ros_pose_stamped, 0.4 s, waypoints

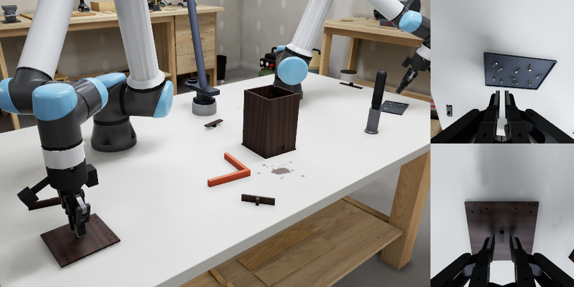R 493 -694 46, 0 0 -100, -100 -4 0, 26. L 444 693 82, -37 -17 -91, 42 -91 0, 8. Camera 1212 -871 544, -72 55 -42, 61 79 0
right_pose: {position: {x: 0.4930, y: -0.6935, z: 0.0460}, orientation: {x: 0.721, y: -0.693, z: -0.002, w: 0.001}}
right_gripper: {position: 0.0262}
left_pose: {position: {x: 0.4435, y: 0.6934, z: 0.0821}, orientation: {x: 0.955, y: 0.211, z: -0.204, w: 0.043}}
left_gripper: {position: 0.0084}

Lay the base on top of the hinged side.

right_pose: {position: {x: 0.4923, y: -0.6935, z: 0.0343}, orientation: {x: 0.721, y: -0.693, z: 0.000, w: 0.000}}
right_gripper: {position: 0.0268}
left_pose: {position: {x: 0.4420, y: 0.6927, z: 0.0776}, orientation: {x: 0.954, y: 0.208, z: -0.210, w: 0.045}}
left_gripper: {position: 0.0092}
